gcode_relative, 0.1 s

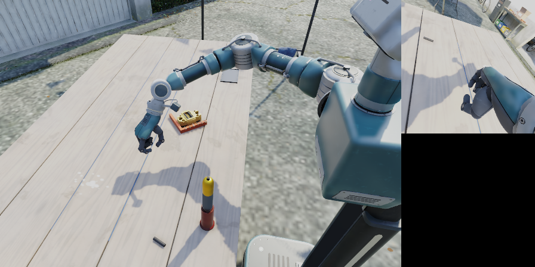R 606 -127 849, -18 6 -98, 57 82 -6, 9, tips 17 30 107, 17 65 108, 7 43 74, -10 40 66, -21 39 60. Base. Camera 304 472 1538, 15 -71 -69, -98 -20 -1

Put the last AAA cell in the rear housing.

G91 G1 X-2.6 Y24.3 Z-1.1 A0.9 B0.6 C1.3 S8.8
